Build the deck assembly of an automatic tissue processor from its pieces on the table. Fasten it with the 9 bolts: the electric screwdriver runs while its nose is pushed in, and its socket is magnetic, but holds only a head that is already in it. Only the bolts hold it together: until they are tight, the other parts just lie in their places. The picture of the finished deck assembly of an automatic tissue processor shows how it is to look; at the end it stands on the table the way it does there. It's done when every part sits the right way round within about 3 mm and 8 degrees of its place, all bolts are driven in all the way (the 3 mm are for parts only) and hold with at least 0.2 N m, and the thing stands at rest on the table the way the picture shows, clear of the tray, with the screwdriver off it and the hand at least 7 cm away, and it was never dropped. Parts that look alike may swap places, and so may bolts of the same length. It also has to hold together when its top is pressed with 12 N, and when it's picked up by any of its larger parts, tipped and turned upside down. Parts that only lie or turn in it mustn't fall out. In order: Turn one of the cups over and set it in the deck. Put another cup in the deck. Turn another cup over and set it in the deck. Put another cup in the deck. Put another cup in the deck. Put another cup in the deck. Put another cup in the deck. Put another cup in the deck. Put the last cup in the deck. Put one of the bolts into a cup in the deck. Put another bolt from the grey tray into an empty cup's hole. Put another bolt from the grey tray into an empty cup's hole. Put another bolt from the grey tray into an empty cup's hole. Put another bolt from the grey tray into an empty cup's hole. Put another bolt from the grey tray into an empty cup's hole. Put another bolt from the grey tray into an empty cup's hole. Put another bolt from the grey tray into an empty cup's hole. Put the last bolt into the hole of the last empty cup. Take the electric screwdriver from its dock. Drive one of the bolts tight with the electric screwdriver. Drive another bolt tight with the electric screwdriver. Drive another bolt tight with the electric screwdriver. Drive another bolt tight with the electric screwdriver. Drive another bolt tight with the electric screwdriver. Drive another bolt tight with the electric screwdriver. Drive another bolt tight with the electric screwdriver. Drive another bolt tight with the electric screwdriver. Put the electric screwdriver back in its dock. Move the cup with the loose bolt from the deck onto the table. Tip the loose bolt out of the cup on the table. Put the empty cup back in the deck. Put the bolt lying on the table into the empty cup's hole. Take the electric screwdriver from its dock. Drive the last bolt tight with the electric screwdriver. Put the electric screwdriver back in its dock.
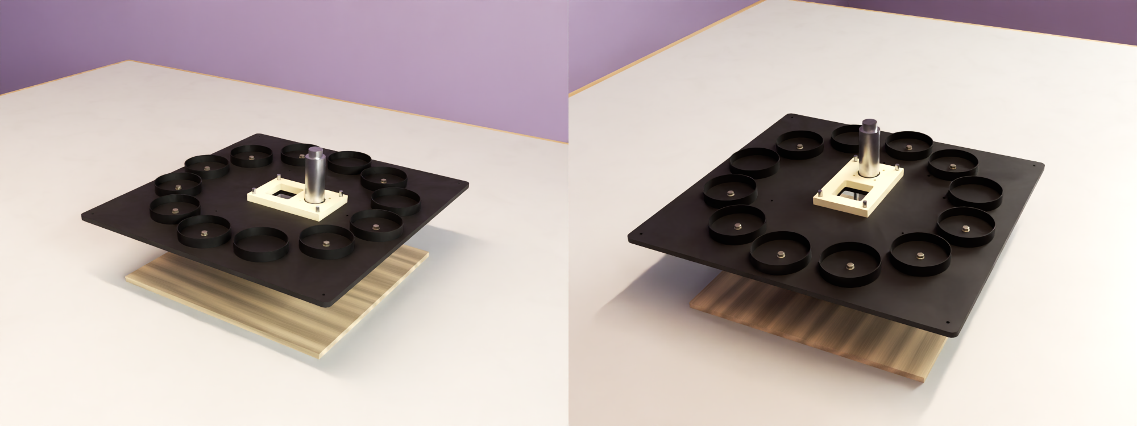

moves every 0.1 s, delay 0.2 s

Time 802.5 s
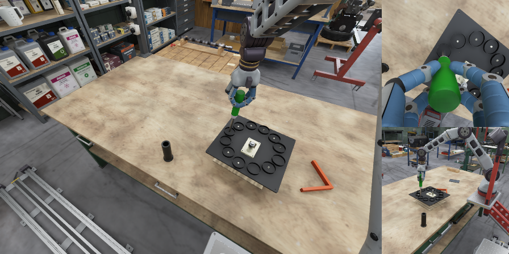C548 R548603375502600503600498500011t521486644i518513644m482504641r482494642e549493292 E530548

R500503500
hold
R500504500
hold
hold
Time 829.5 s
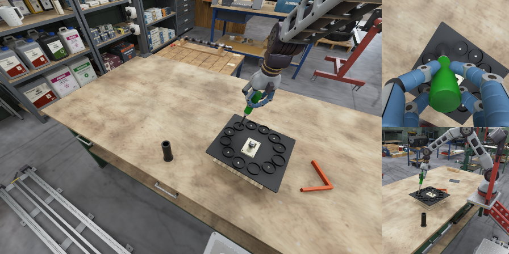C548 R563604376498598517600502500011t521486644i518513644m482504641r482495642e557489287 E530548

hold
hold
R500501500
R500500500
hold
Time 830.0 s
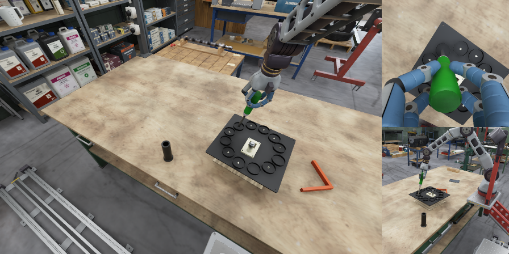C548 R563604376498598517600502500011t521486644i518513644m482504641r482495642e557489287 E530548

hold
hold
hold
hold
hold
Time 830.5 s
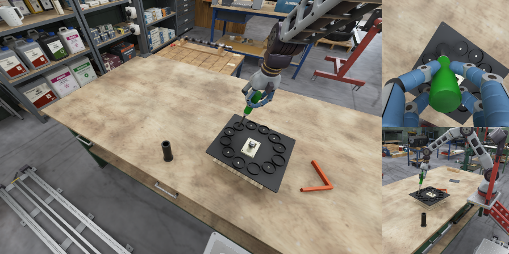C548 R563603375498598517600502500011t521486644i518513644m482504641r482495642e557489287 E530548

R500502501
R500503501
R500504501
R500504501
hold
